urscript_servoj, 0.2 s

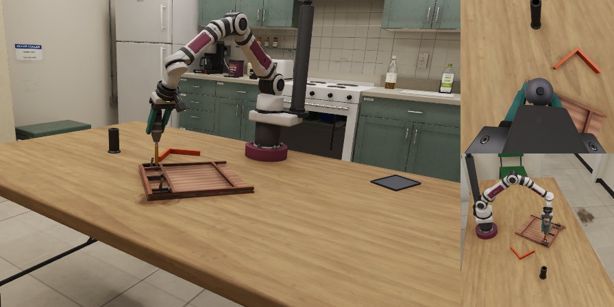R joints 10 43 82 -53 74 96, 433 -195 143, -13 -46 -88, -94 33 -3, 35. Camera 1334 661 406, -82 -51 -26, -54 84 5
servoj([0.1801, 0.7451, 1.4288, -0.9181, 1.2910, 1.6733])
rq_move(142)

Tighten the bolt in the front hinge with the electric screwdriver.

servoj([0.1756, 0.7504, 1.4219, -0.9263, 1.2940, 1.6812])
rq_move(174)
